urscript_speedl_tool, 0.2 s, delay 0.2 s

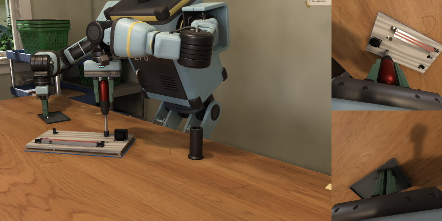R -500 393 1421, 0 100 0, -21 0 98, 6. L -199 260 1118, 0 100 0, -100 0 -1, 33. Base. Camera 409, 0 26 97, 100 0 0

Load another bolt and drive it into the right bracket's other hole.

speedl(in_tool([0.000, 0.000, 0.000, 0.00, 0.00, 0.00]), a=5) # right
rq_move(247) # right
speedl(in_tool([0.000, 0.000, 0.000, 0.00, 0.00, 0.00]), a=5) # left
rq_move(203) # left
set_base([0.000, 0.000, 0.00])
